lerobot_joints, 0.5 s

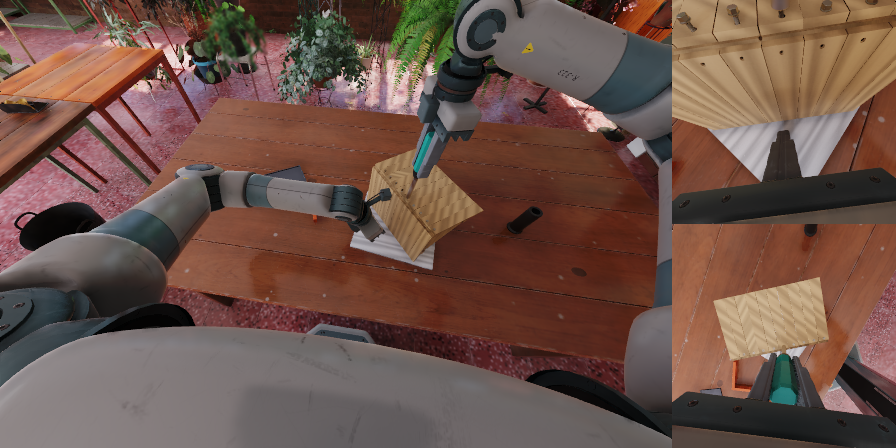R joints 91 33 -77 114 -84 102 -23, 529 -125 291, 1 0 -100, -96 -26 -1, 28. L joints 59 22 -90 116 39 -68 42, 512 -73 22, 30 -42 -86, -81 -59 0, 0. Torso joints 706. Base. Camera 121 11 656, 52 8 -85, 15 -99 0
{"right_j1.pos": 91.1, "right_j2.pos": 32.8, "right_j3.pos": -76.7, "right_j4.pos": 114.0, "right_j5.pos": -83.9, "right_j6.pos": 102.3, "right_j7.pos": -23.4, "right_grip.pos": 22, "left_j1.pos": 59.3, "left_j2.pos": 22.4, "left_j3.pos": -90.1, "left_j4.pos": 115.6, "left_j5.pos": 39.0, "left_j6.pos": -67.9, "left_j7.pos": 42.4, "left_grip.pos": 0, "t1.pos": 705.6, "forward.pos": 0.0, "left.pos": 0.0, "turn_left.pos": 0.0}

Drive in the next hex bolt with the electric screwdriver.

{"right_j1.pos": 90.5, "right_j2.pos": 32.9, "right_j3.pos": -77.0, "right_j4.pos": 113.8, "right_j5.pos": -84.4, "right_j6.pos": 101.9, "right_j7.pos": -23.8, "right_grip.pos": 0, "left_j1.pos": 58.9, "left_j2.pos": 22.1, "left_j3.pos": -90.5, "left_j4.pos": 114.5, "left_j5.pos": 39.1, "left_j6.pos": -67.6, "left_j7.pos": 42.1, "left_grip.pos": 0, "t1.pos": 704.4, "forward.pos": -0.1, "left.pos": 0.1, "turn_left.pos": 0.0}
